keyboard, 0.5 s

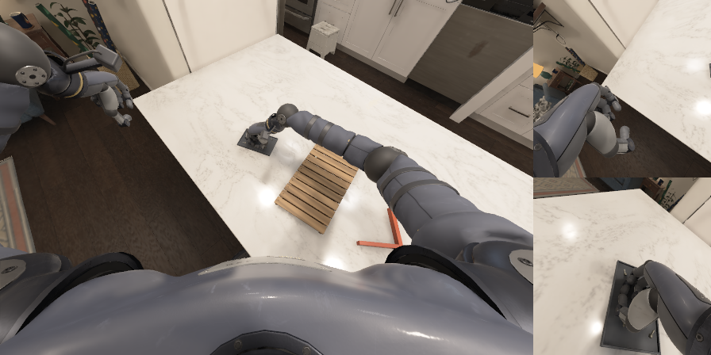R -47 599 458, -10 98 -14, -83 0 56, 0, tips 18 40 104, 19 54 106, 6 44 64, -10 41 57, -21 41 52. L -341 323 347, 0 100 0, 23 0 -97, 18, tips 17 -24 106, 17 -70 108, 6 -44 74, -10 -40 66, -22 -39 59. Base. Camera 596, 0 89 47, 100 0 0

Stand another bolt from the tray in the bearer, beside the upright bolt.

R> d1 r13 thumb 0 2 0 index 1 -1 0 ring 0 1 -1 little 0 1 -1 L> x1
